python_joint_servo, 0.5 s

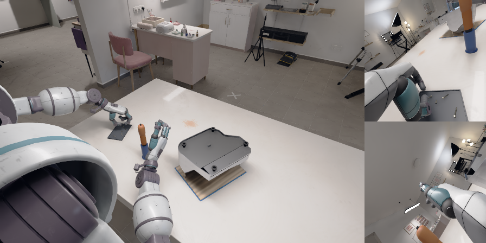R joints 15 16 -50 97 54 34 42, 546 149 227, 39 87 29, 82 -47 31, 0, tips 83 118 98, 33 101 130, 6 105 137. L joints 28 61 -36 83 96 -42 -47, 623 460 40, 3 -10 -99, -76 64 -9, 5, tips 24 -40 133, 27 -76 135, 9 -54 93. Torso joints 561. Base. Camera 16 -441 884, 63 46 -63, 58 -81 -1
right.servo_j([0.254, 0.278, -0.865, 1.700, 0.938, 0.592, 0.734])
right.gripper.move(0.000)
right.move_thumb(0.083, 0.118, 0.098)
right.move_index(0.033, 0.101, 0.130)
right.move_middle(0.006, 0.105, 0.137)
left.servo_j([0.490, 1.060, -0.628, 1.448, 1.684, -0.737, -0.820])
left.gripper.move(0.005)
left.move_thumb(0.024, -0.040, 0.133)
left.move_index(0.027, -0.076, 0.135)
left.move_middle(0.009, -0.054, 0.093)
torso.move(0.561)
base.move(0.000, 0.000, 0.000)

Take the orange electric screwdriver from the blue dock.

right.servo_j([0.253, 0.277, -0.864, 1.701, 0.939, 0.591, 0.732])
right.move_thumb(0.084, 0.118, 0.098)
left.servo_j([0.475, 1.036, -0.616, 1.398, 1.712, -0.739, -0.891])
left.move_middle(0.009, -0.055, 0.093)
